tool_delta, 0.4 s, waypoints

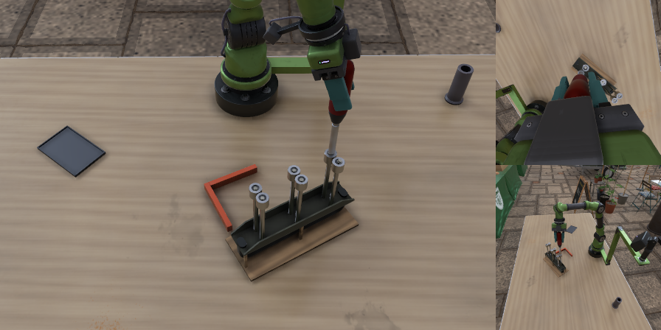R 150 596 639, 34 94 -7, -21 0 -98, 38. Camera 956, -1 78 63, 100 2 0

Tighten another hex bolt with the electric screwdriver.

R498500503501500500491
